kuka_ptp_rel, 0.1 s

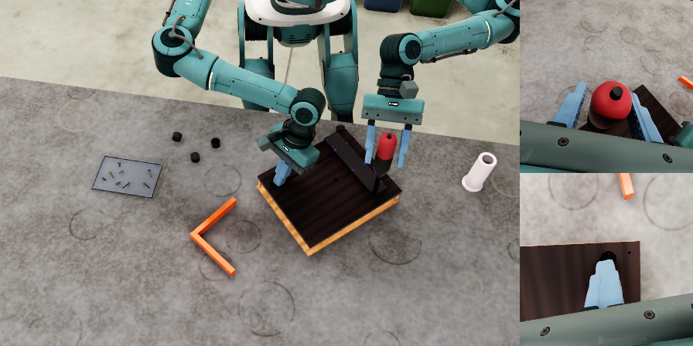R joints 85 23 -93 86 -111 94 117, 532 -129 823, 19 -26 -95, -80 -60 0, 0. L joints 88 30 -79 100 -133 71 53, 607 60 986, 75 -19 -64, -30 -95 -7, 50. Torso joints 298. Base. Camera 1154 -239 1830, -54 6 -84, 10 100 0

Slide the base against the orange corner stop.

R: GRIP(0.5)
L: PTP_REL {A1 -0.06, A2 0.01, A3 -0.04, A4 -0.01, A5 -0.07, A6 -0.08, A7 0.02}
